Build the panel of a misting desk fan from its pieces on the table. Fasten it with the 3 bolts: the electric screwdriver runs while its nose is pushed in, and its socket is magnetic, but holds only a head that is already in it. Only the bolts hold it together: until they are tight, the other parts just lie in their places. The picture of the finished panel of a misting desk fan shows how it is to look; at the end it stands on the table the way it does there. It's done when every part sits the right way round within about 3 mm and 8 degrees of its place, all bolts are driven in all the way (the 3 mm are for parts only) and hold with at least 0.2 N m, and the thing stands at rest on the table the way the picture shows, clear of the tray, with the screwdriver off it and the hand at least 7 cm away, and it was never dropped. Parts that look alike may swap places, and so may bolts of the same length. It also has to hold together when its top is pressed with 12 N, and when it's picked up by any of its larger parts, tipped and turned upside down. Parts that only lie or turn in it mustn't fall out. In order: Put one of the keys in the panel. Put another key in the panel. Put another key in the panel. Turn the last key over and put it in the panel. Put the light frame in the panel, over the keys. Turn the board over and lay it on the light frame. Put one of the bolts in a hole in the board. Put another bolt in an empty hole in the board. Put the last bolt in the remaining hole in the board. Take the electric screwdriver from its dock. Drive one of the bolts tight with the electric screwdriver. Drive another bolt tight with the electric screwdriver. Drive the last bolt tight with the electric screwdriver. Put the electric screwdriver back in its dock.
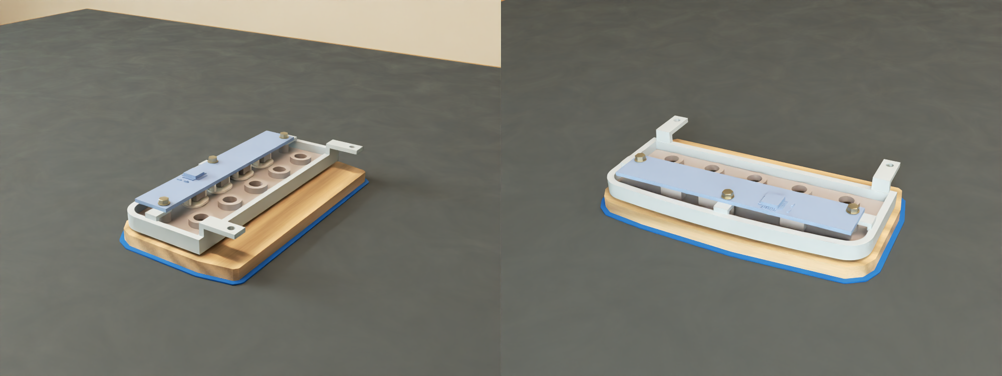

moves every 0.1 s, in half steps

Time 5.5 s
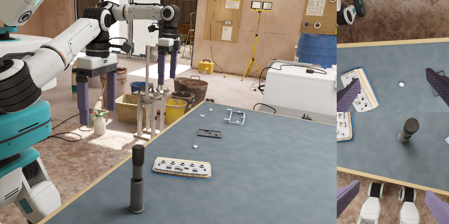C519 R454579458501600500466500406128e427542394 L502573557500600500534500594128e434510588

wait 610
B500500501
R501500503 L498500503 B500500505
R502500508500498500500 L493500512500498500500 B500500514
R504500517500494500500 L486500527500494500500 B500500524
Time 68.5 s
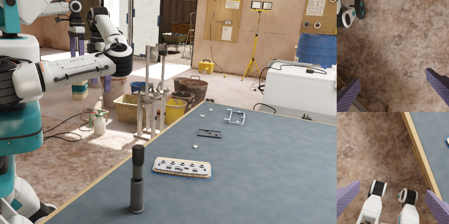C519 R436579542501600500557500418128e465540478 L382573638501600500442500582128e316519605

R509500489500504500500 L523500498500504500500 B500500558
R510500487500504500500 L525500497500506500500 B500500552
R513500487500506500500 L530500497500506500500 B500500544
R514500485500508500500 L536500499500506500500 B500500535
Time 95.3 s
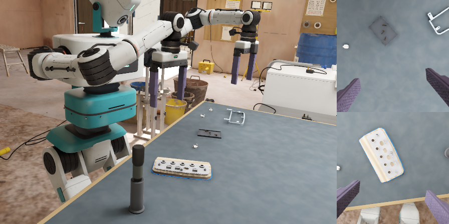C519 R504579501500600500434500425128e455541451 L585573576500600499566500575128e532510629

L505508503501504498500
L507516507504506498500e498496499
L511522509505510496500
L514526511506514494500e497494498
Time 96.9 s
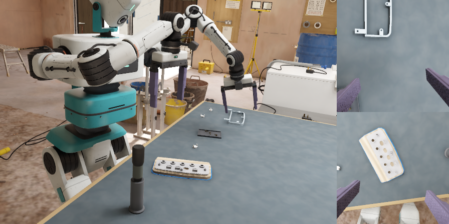C519 R504579501500600500434500425128e455541451 L595616599529595513594474479128e530508630

L503544396479590480500
L499506335466594472500e498542546
L490464303459596460500
L490426315460594447500e490550546
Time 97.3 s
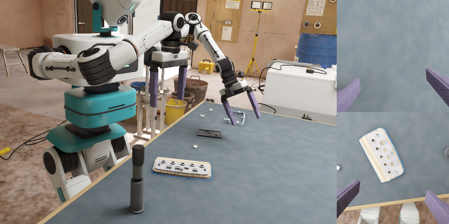C519 R504579501500600500434500425128e455541451 L595614563544582463549443433128e529517639

L506404362468584438500e485548547
L515398408479572431500
L508398430486564428500
L486404435492564426500
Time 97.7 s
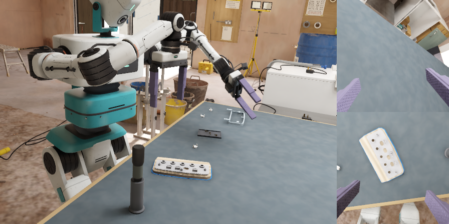C519 R504579501500600500434500425128e455541451 L596592543548549427474428435128e526526648

L466412437493564425500
L444422439494564423500
L423436445496566422500e498548518
L406452451499566422500
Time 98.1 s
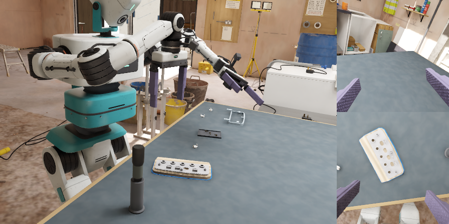C519 R504579501500600500434500425128e455541451 L581576530526524406414462466128e525535653

L395472461501566423500e506544506
L387490470501566423500
L385508480503566424500e512540496
L387528493503566427500
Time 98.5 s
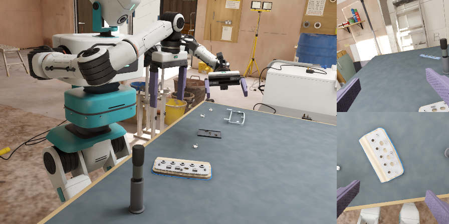C519 R504579501500600500434500425128e455541451 L556575524489521403403520515128e526544653

L396542504505566428500e516536489
L408556516508566430500
L423564525510564431500
L441572534511562434500
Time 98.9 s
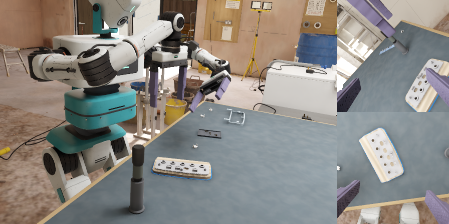C519 R504579501500600500434500425128e455541451 L537588528460541418445561557128e530551650

L459578540513560437500e520516479
L479576546515556441500
L496574552517554442500e520508479
L512568552519552446500e521504478
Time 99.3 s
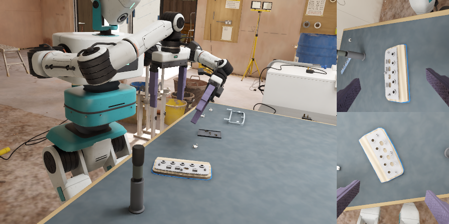C519 R504579501500600500434500425128e455540451 L533605538455569443505565576128e534554646

Re501506503 L527558552520548449500
L537550551522542453500e517502480
Re501504503 L545540549522538457500
L550528545520536461500e516486482
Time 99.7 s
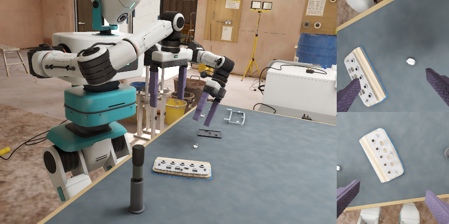C519 R504579501500600500434500425128e455541451 L542615549468590469549543575128e538555641

Re501504503 L551524543522532464500
L554510538521526466500e512484484
Re501506503 L549508535520522472500
L548500530518520476500e510484487
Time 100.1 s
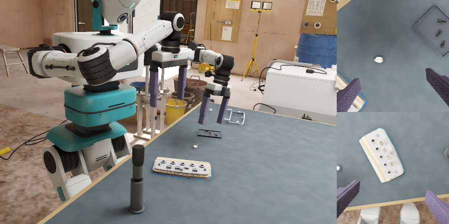C519 R504579501500600500434500425128e455541451 L553618558487598488571518568128e541554638

Re499504502 L540500527515516479500
L535494519512512481500e505484492
Re501506503 L525498516510510487500
L521494511508506491500e503488495
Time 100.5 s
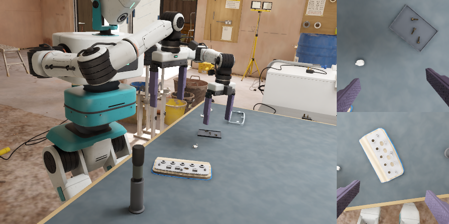C519 R504579501500600500434500425128e455541451 L560617562498600497579503562128e542552636

Re501504503 L513498510506504494500
Le501490498
Re501504503 L500502500
Le500492500
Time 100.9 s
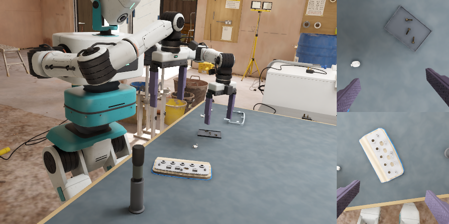C519 R504579501500600500434500425128e455540451 L561617563500600499579501561128e542552635

Re501506503
Le500492500
hold
hold
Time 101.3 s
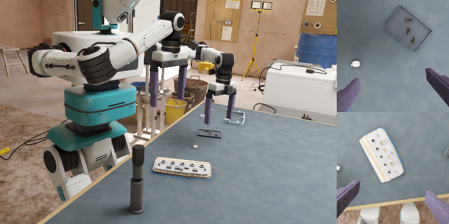C519 R504579501500600500434500425128e455540451 L561616563500600499579501561128e542551635

hold
hold
hold
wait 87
L500500500500500500460
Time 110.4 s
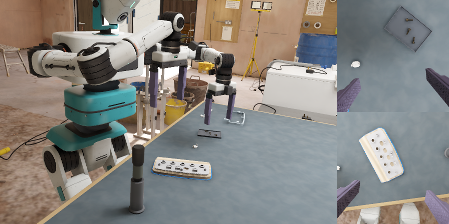C519 R504579501500600500434500425128e455540451 L561616563500600499579501561128e542551635

R491500492500502500500e489494491 L490502496500500500460
R477500481500504500500e473484476 L479506489501500498460
R458500465500508500500e451470458 L460510477
R442502450500512500500e426456445 L443516467500500500460
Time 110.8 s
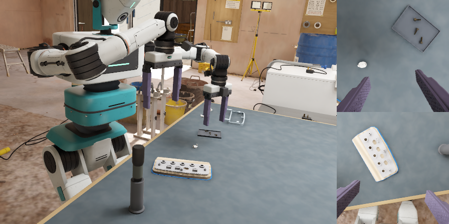C519 R497579495500600499430500428128e449537445 L555618559501600500579500561088e543552634

R431504441500514500500e406450444 L431524459500500500460
R424504436502514501500e393450448 L426526456500500500460
R422502435502514501500e394468455 L436530463500500500460
R422502435499514502500 L453540473500500500460
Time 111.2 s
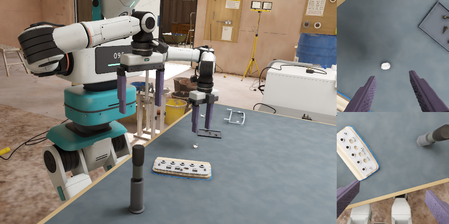C519 R481580481501600500423501436128e426527434 L540625551501600500579499561054e548554626

R422502435499516502500 L473542486499500502460
R424502434501516503500 L490532494499500502461
R424502434501514503500e398518482 L498520499
R424504434499514502500
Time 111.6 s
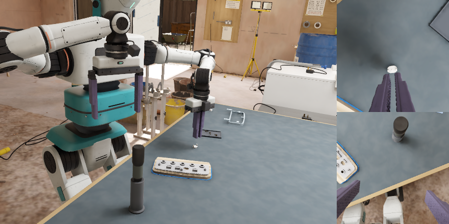C519 R464580466501600500416501446128e404531427 L538631549501600500579500561008e549557623

R429502440499514502500
R438502448499512502500
R454502460499508502500
R469502471499506502500 L500502500
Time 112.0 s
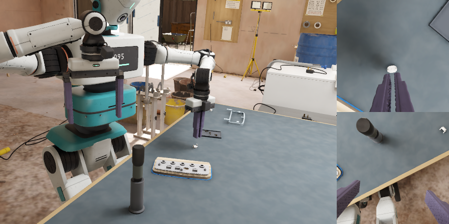C519 R452581456501600500412501452128e386536427 L538631549501600500579500561008e548557623

R482500484
hold
hold
hold
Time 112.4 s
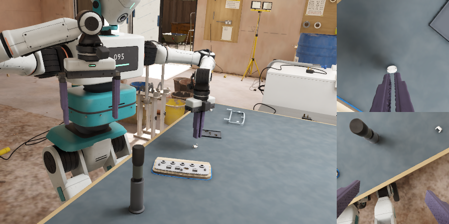C519 R450581454500600500412500453128e383537427 L538631549501600500579500561008e548557623

hold
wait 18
L500502500498500499500
L497514498493500496500
L493528496489500491500
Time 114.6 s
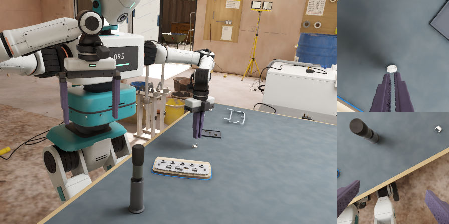C519 R450581454500600500412500453128e383537427 L538632549502600498579500561008e548558624

L493536493486500489500
L491536492485500490500
L493530496
L497522498497500498500
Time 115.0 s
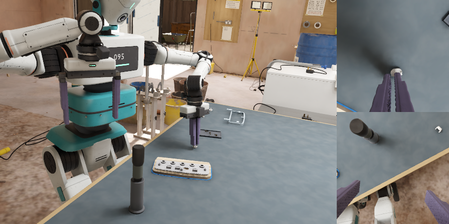C519 R450581454500600500412500453128e383537427 L536640548509599489579500561008e546560628

L498512499
hold
hold
L500500500500500500492
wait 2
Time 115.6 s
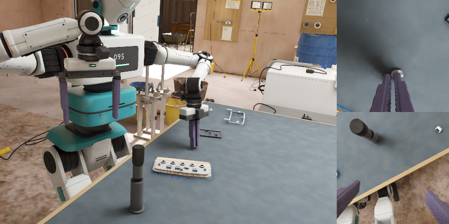C519 R450581454500600500412500453128e383537427 L536641548509599488579500561008e546561628

hold
hold
hold
hold
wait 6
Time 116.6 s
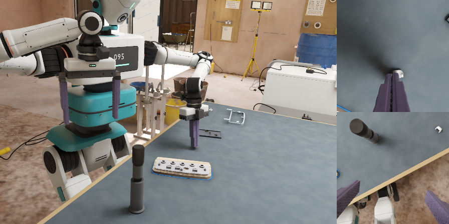C519 R450581454500600500412500453128e383537427 L536641548509599488579500561001e546561627

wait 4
L500494500
L500478500
L497458498500496500500
L493442489501480503500e510480485
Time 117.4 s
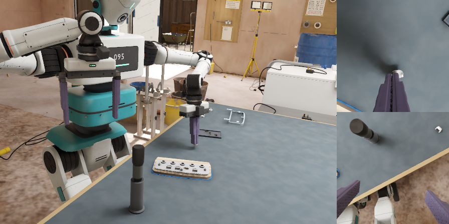C519 R450581454500600500412500453128e383537427 L536636547509599488578500562001e546559628

L487438475501464506500
L480458464503452507500
L477480457503444507500
L478492456501440506500
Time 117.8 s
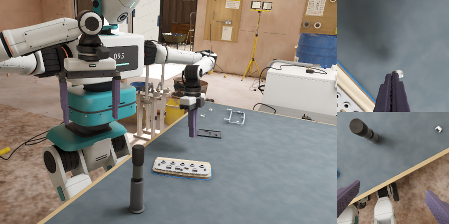C519 R450581454500600500412500453128e383537427 L532627540508599493553502585001e551558616

L478498456501438506500
L477498457501440506500
L480496457502440504500
L480496457501440503500
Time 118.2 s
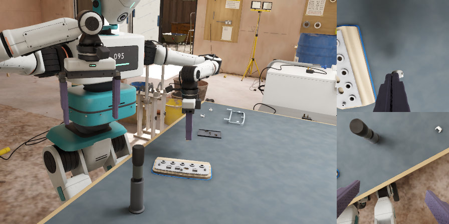C519 R450581454500600499412500453128e383536427 L527626531507600498509502600001e554561601

L477498457501440503500e501504434
L477500457502440501500
L478500456503440499500
L477498457502438501500
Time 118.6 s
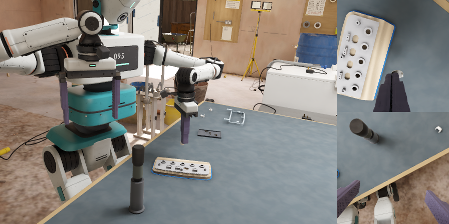C519 R450581454500600499412500453128e383536427 L523626521506600503463500593001e553562586

L479496459502438501500
L479498459503440499500
L477498457504440498500
L477496457505440496500e483494440
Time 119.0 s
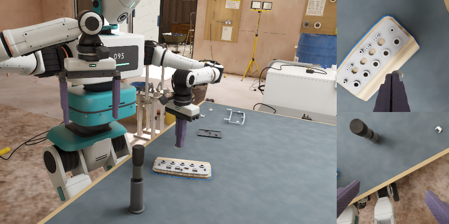C519 R450581454500600499412500453128e383536427 L518625512504600508425498566001e551564573

L477496457503440495500e484476443
L480502457503442495500
L480510460502444497500
L482526468502454497500
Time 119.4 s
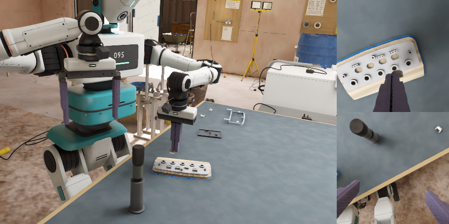C519 R450581454500600500412500453128e383536427 L513626502502599513404499527001e546562561

L487538475502466497500
L492538486499482497500
L499530494498494499500
R500500500 L500516500
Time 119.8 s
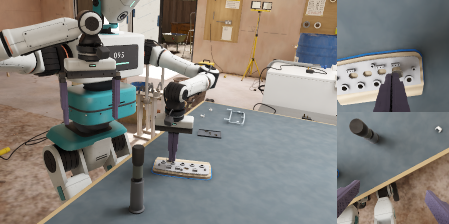C519 R450581454500600499412500453128e383536427 L511633499502599514401500511001e544566557

hold
hold
hold
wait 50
L500506500
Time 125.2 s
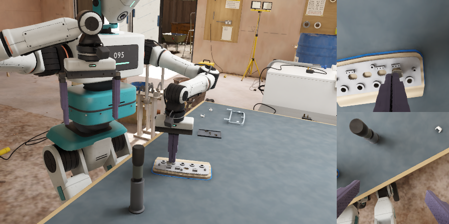C519 R450581454500600500412500453128e383536427 L511634499502599514401500511001e544566557

L502514501
L500516500
L500514500
L500508500
